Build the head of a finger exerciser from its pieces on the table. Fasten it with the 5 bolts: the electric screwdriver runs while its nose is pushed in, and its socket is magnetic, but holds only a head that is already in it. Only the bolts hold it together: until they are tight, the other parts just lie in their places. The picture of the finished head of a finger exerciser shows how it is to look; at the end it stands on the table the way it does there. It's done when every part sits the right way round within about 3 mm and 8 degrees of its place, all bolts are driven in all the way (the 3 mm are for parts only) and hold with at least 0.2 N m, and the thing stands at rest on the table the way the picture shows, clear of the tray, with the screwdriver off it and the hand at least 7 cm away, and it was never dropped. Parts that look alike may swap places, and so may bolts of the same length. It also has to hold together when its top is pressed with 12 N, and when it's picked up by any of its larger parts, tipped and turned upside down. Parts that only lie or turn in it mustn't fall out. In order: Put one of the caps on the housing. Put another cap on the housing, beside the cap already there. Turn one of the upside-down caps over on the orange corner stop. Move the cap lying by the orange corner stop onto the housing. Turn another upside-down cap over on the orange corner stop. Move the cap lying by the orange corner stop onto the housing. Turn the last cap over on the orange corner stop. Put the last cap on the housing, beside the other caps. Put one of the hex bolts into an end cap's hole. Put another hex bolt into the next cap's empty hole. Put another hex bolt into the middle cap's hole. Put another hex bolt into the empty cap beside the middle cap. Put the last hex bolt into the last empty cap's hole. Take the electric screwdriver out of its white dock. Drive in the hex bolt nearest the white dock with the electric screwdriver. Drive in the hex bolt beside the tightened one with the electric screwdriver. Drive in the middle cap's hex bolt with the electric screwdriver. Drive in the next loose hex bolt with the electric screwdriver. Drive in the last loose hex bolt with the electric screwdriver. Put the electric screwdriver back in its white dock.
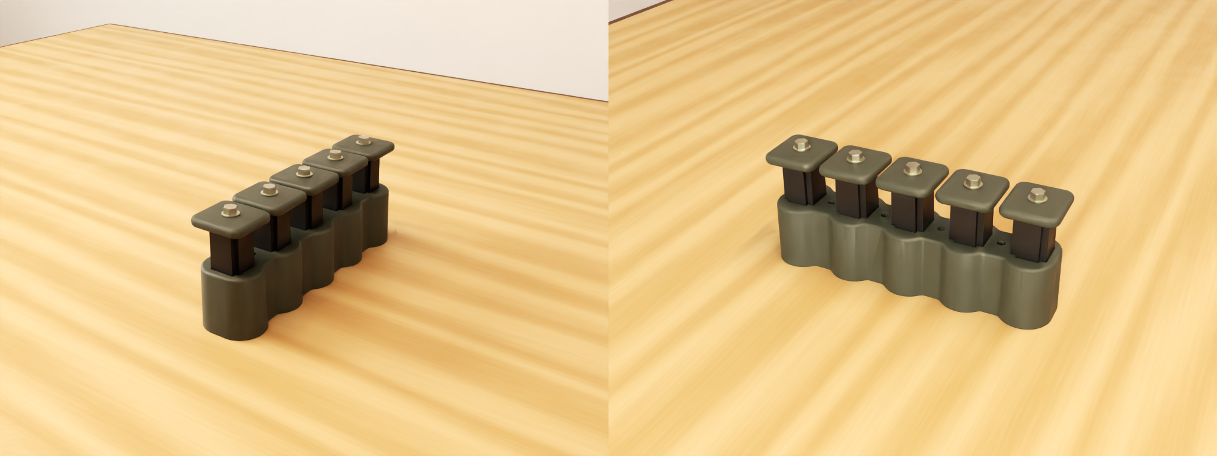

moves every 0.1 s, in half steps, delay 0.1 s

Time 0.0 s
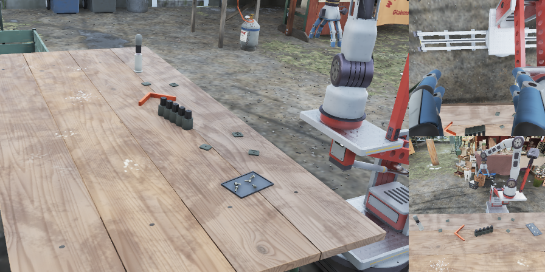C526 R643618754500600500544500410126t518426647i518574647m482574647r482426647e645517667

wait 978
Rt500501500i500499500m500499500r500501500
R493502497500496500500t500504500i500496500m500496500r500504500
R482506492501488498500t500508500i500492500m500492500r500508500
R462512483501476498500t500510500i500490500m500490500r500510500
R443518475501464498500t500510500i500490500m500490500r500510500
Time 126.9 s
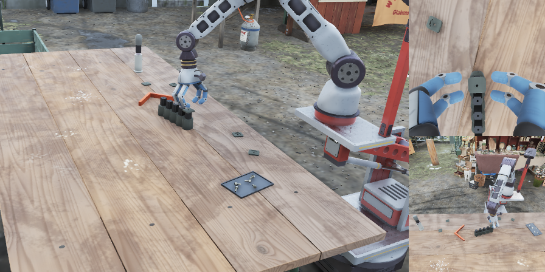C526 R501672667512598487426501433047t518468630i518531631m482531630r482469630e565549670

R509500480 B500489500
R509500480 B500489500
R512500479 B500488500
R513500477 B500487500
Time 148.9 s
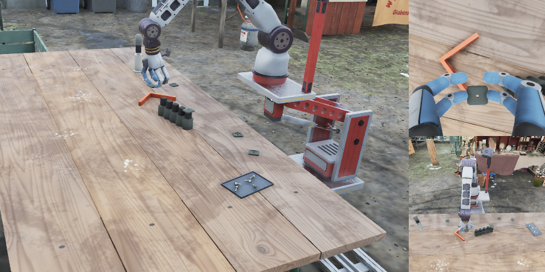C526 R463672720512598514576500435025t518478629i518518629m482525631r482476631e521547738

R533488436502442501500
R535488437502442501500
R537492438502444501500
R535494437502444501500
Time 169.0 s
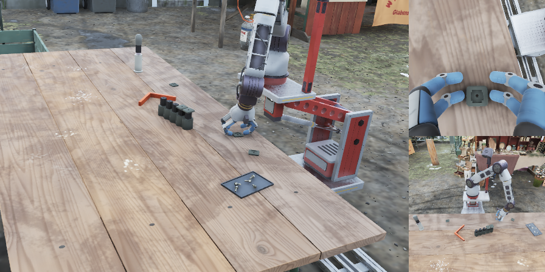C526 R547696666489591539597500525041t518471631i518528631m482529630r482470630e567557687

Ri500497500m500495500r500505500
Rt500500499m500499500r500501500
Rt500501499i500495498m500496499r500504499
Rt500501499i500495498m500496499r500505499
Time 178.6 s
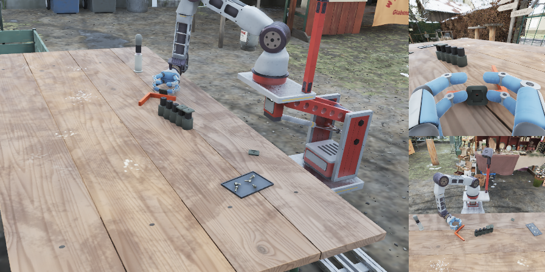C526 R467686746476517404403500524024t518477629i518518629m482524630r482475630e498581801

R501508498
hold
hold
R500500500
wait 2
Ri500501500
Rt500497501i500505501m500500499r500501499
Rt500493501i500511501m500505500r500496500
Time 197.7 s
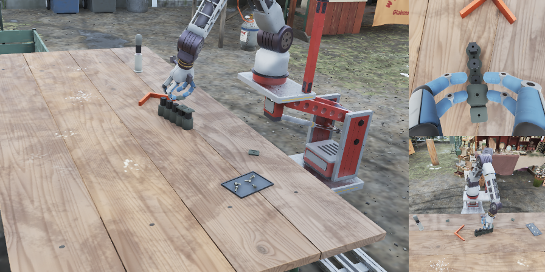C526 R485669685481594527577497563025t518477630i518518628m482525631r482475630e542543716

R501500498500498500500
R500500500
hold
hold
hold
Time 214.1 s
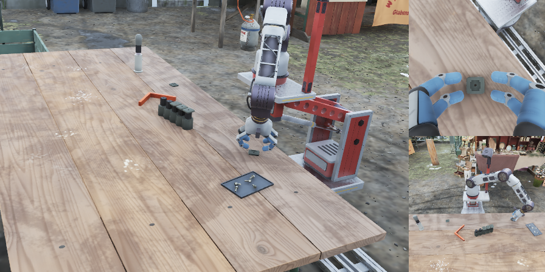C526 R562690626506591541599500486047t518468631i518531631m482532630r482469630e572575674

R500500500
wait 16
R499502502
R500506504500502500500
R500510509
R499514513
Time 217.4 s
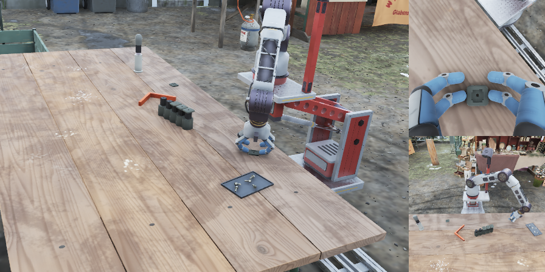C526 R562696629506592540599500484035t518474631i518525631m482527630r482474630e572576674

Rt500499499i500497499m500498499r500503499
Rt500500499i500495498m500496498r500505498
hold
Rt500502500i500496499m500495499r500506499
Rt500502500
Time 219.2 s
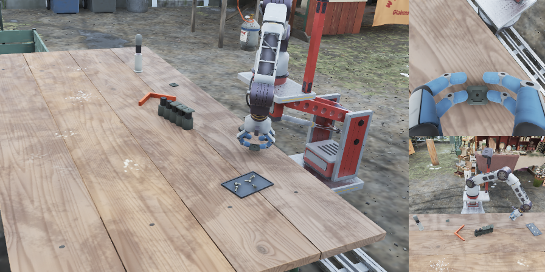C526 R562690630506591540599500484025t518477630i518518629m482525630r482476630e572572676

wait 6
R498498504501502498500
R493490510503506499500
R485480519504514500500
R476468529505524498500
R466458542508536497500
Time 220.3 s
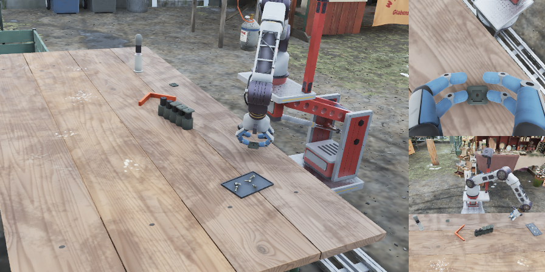C526 R560687632509590542597500478025t518477630i518518629m482525630r482476630e569569678

R458450554511544494500
R452450562514550493500
R445456568514552493500
R443464569512552492500
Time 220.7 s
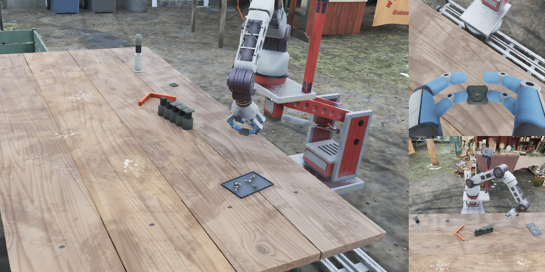C526 R553678642524587543588500452025t518477630i518518629m482525630r482476630e562563684

R444470567511554490500
R445474568512554488500
R446472570510554487500
R444472571508554486500
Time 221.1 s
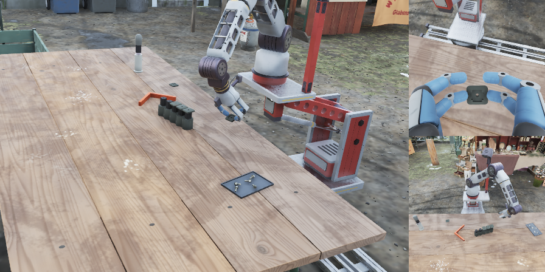C526 R542672655545582537564500423025t518477630i518518629m482525630r482476630e549558694

R444474571508554486500
R443482569507554485500
R442482570505554485500
R439484571503556484500
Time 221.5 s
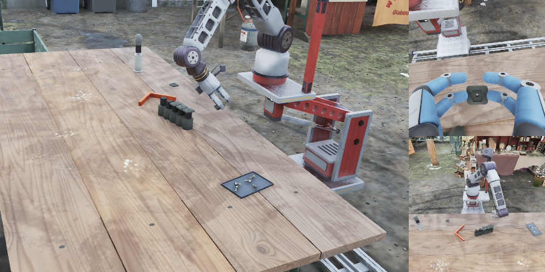C526 R530666671565574517525500403025t518477630i518518629m482525630r482476630e533553711

R437482571500556485500
R436484570500554485500
R434488573498554484500
R433494575498554486500
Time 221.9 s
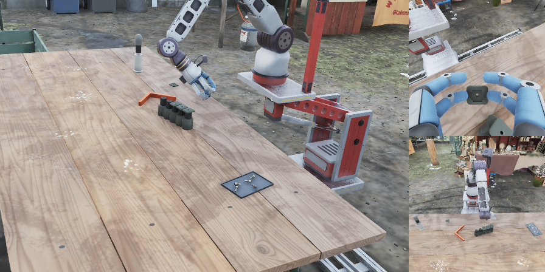C526 R517662684574566490486500401025t518477630i518518629m482525630r482476630e523551727

R434494578496554485500
R437496577493554486500
R439500578493554486500
R438502573492552488500
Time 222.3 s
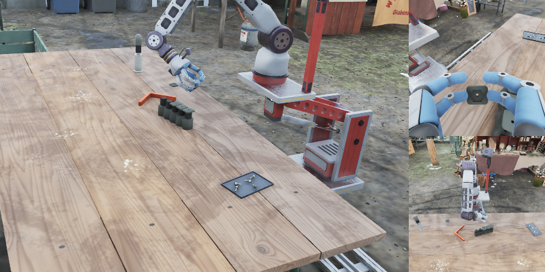C526 R505661697572558462454500411025t518477630i518518629m482525630r482476630e516551741

R439502567492550490500
R443502564491548491500
R451504561491546491500
R454506558490542493500
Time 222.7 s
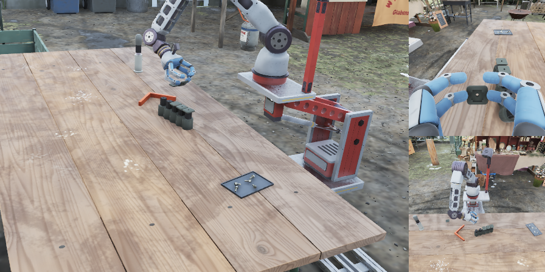C526 R492661710558550435425500433025t518477630i518517629m482525630r482476630e511553757

R456506555492540494500
R456506553491538496500
R459506552491538496500
R460508550490536498500
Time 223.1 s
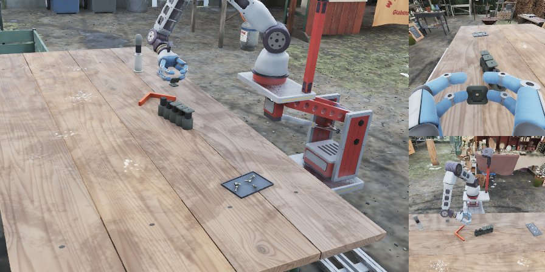C526 R482662721539543418409500457025t518477630i518517629m482525630r482476630e508555770

R463508549492534499500
R463510547492534499500
R463510547492534499500
R464514545492532499500
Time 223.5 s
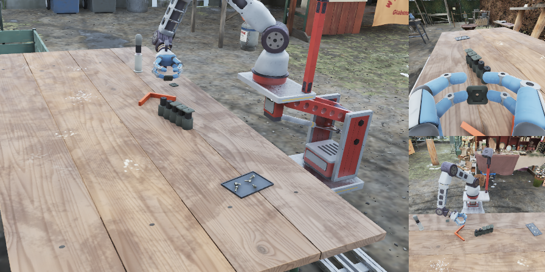C526 R473663731518537409402500481025t518477630i518517629m482525630r482476630e507557781

R465516543491530500500
R469520541491530500500
R471522540491530500500
R472524538493528501500
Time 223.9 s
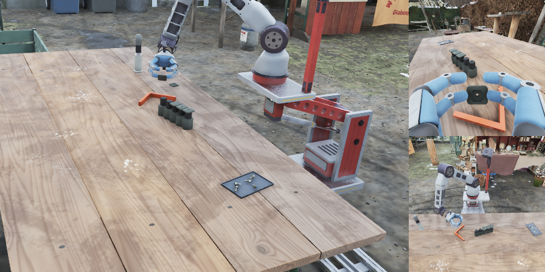C526 R466666740497531405400500503025t518477630i518517629m482525630r482476630e506562789

R476522533493526501500
R481518527496522500500
R487512518497516501500
R490506513497508501500
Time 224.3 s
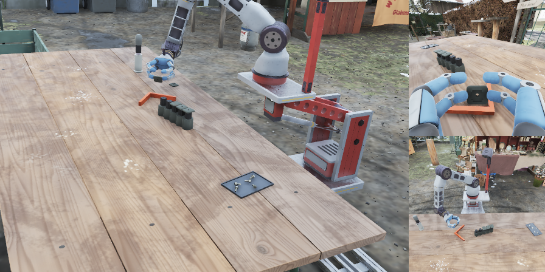C526 R460671747480526406402501521025t518477630i518517629m482525630r482476630e505566795

hold
hold
hold
hold
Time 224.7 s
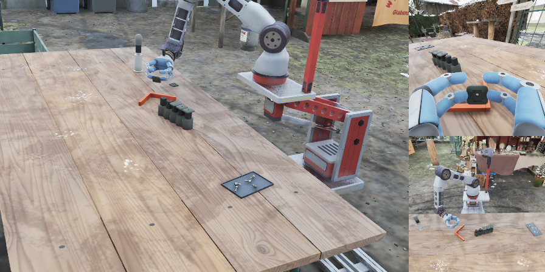C526 R459671748477525406403500524025t518477630i518517629m482525630r482476630e504567797

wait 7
R500506500
R500512500
R500524500503500499500
R500532500
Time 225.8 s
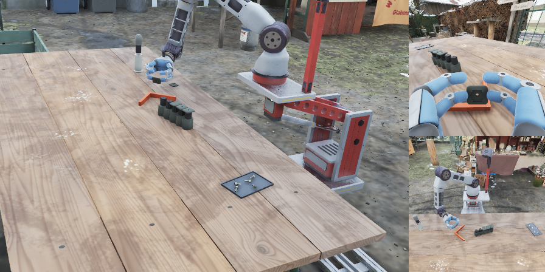C526 R459673748477525406403500524025t518477630i518517629m482525630r482476630e504568797

R500542500503500499500
R502550501503500499500
R502546501
R500540500503500499500
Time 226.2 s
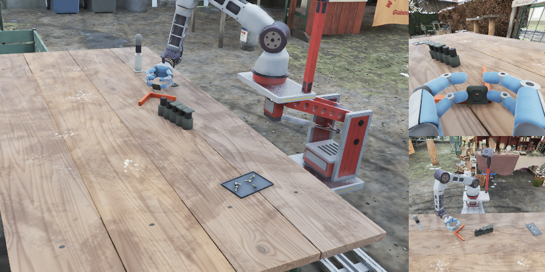C526 R459682748477527407403501524025t518477630i518517629m482525630r482476630e501574798

R498528499
R499518497502500501500
R499510497
R499506497
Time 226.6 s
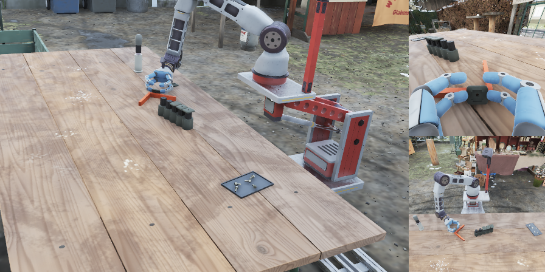C526 R459687748477528407403500524025t518477630i518517629m482525630r482476630e498579798

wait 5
Ri500501500
Rt500498500i500504501m500498499r500502499
Rt500495501i500509502m500503500r500497500
Rt500492501i500513502m500506500r500493500
Rm500507501r500493500
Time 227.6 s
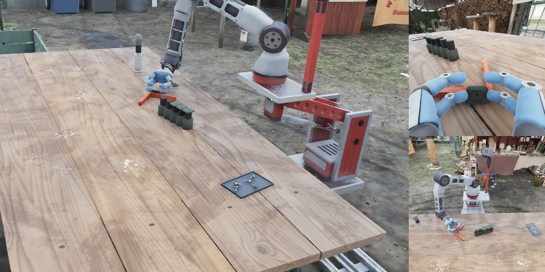C526 R459688748477528407403500524030t518475630i518521629m482525630r482476630e498579798

hold
hold
hold
hold
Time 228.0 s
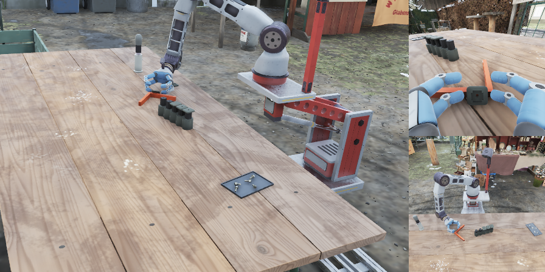C526 R459688748477528407403500524047t518468631i518531631m482532631r482469630e498579798

R500498500
R499494497
R498490490
R496490480
R494492473
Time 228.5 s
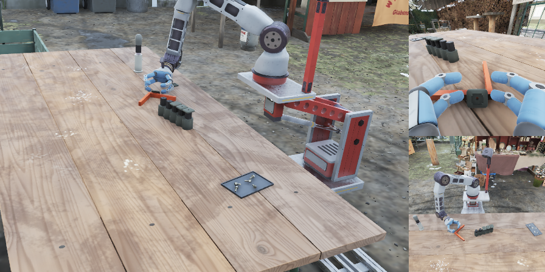C526 R458686746477528407403500524047t518468631i518531631m482532631r482469630e498578796

R493494471t500501500i500498500m500499500r500502500
R494496475t500504500i500495500m500495500r500505500
R495500482t500508500i500491500m500492500r500508500
R498500490t500510500i500489500m500489500r500510500
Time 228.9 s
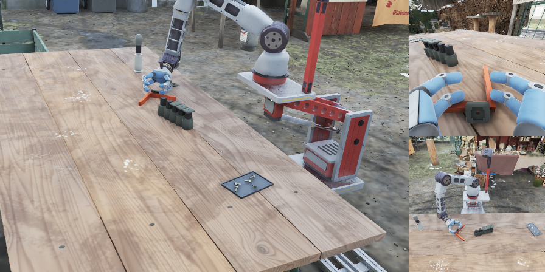C526 R457685741477528407403500524042t518471631i518528631m482529631r482471630e498577793

R498502495t500511500i500488500m500489500r500511500
R500500500t500509500i500495500m500489500r500510500
R502500505t500506500i500495500m500495500r500505500
R503498512t500499500i500499500m500499500r500501500
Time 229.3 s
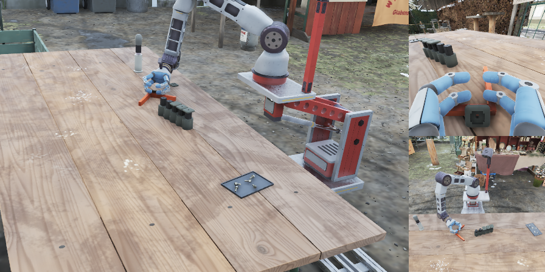C526 R457686740477528407403500524019t518483631i518518631m482517631r482483631e497577792

R504500520t500497499i500493498m500496498r500504498
R506500525t500499498i500492497m500493497r500507497
R507498529m500492497
R508496530t500502499r500505499
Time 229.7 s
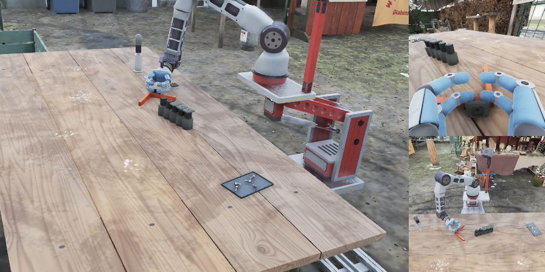C526 R458685745477528407403500524013t518482629i518511629m482512629r482488629e498577795

R508494530t500502500
R507494529t500502500
R506494525t500503502i500505503m500506503r500495503
R505496518m500506503
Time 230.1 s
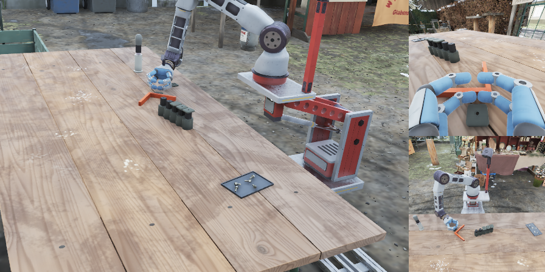C526 R459684751477528407403500524009t518485629i518509628m482509628r482491629e500576800

R503498512t500501501
hold
Ri500501500r500499500
hold
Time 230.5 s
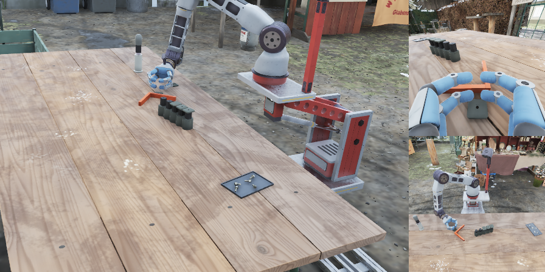C526 R460684753477528407403500524012t518486630i518514631m482514631r482486631e501576801

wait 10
Rt500499500i500501500m500501500r500499500
R500500500504500500500t500495500i500505500m500505500r500495500
R501500503510500498500t500492500i500508500m500508500r500492500
R501500503520500494500t500489501i500511500m500511500r500489500
R501502503530500492500t500489501i500512500m500511500r500488500
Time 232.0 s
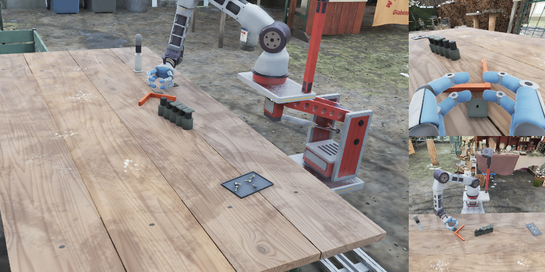C526 R460684753478535409403500524027t518478631i518521631m482521631r482479631e502573800

R501502503540500489500t500490500i500511500m500510500r500489500
R503504503547500488500i500507500m500507500r500493500
R503506503550500487500
R502508505550500487500
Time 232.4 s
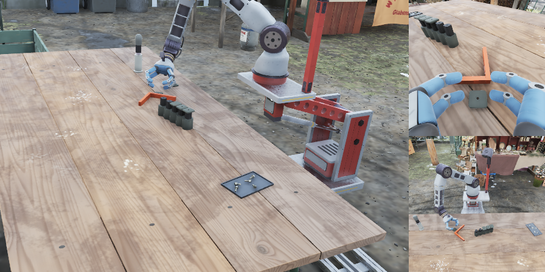C526 R461686754481559421403500524046t518469631i518531631m482530631r482469631e506563794

R499510506545500487500
R500508504540500489500
R501508503529500493500
R499504502520500496500
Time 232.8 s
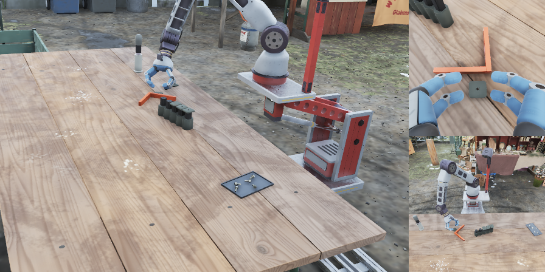C526 R461688756486580442403500524047t518468631i518531631m482531631r482469631e511554784

hold
hold
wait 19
R501504498
R500508496
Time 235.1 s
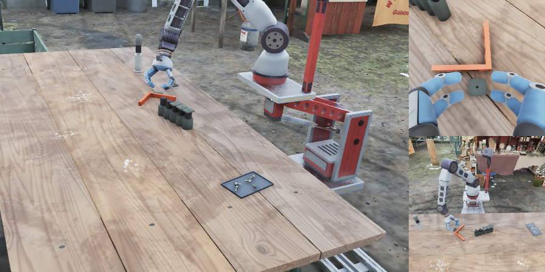C526 R461689756487584447403500524047t518468631i518531631m482531631r482469631e512552782

R498514490
R497516488
R496520485
R497520488
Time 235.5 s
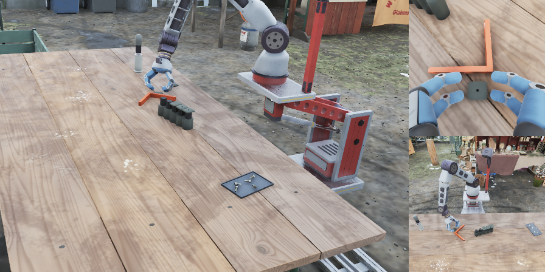C526 R460692754487584447403500524047t518468631i518531631m482531631r482469631e510554781

R497518492
R497514497
R498510499
Rt500502500i500497500m500497500r500503500
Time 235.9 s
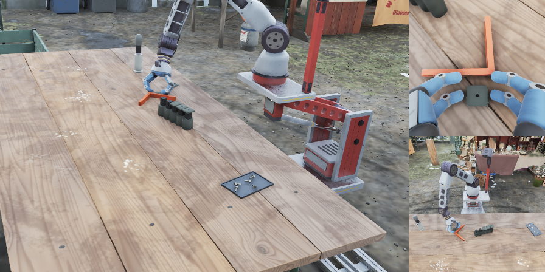C526 R460695752487584447403500524047t518468631i518531631m482531630r482468630e508557780

Rt500504500i500495500m500495500r500505500
Ri500495500
Rt500504500i500495500m500495500r500505500
Rt500505500i500496500m500495501r500505501
hold
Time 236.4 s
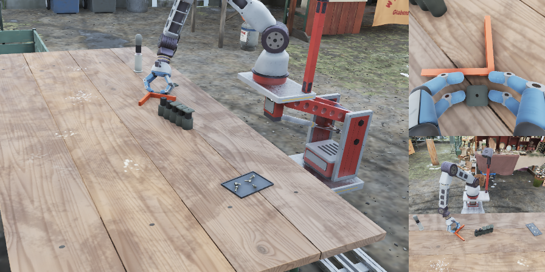C526 R460695752487584447403500524038t518472631i518526631m482527630r482472630e508557780

R501504498500500500500t500501499i500497498m500497499r500503499
Rt500501499i500495498m500496498r500505498
Rm500496498
Rt500502499i500496499m500495499r500505499
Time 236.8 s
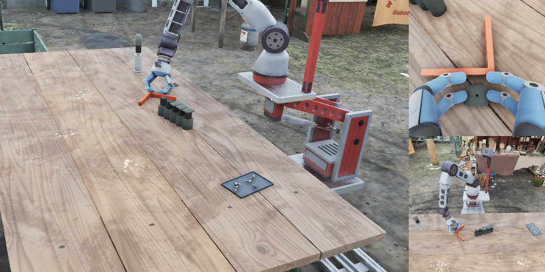C526 R460695752487584447403500524031t518476630i518522629m482525630r482475630e508557779

R502502501500500500500t500501500r500504500
R502502501504500500500t500501500r500505499
R501504503510500498500
R502504505515500496500
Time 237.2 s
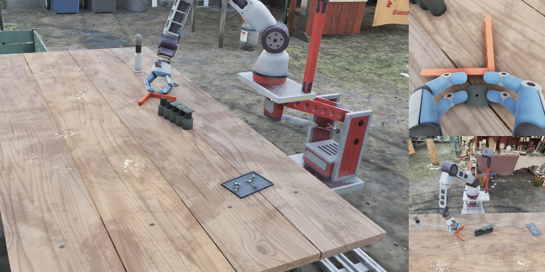C526 R460695752487585448403500524026t518477630i518519629m482525630r482475630e508556779

R501504507520500494500
R503504508526500492500
R501500507527500493500
R501492507522502495500
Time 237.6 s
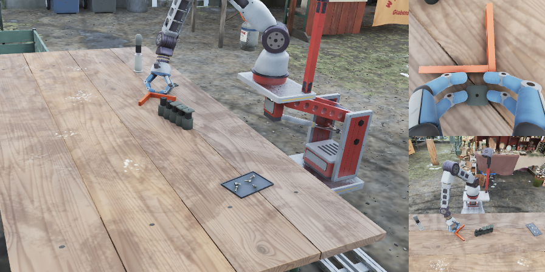C526 R460696754490591460403500524025t518477630i518519629m482525630r482475630e509554775

R500484504515502496500
R501478503510500498500
R500476500
R500478500
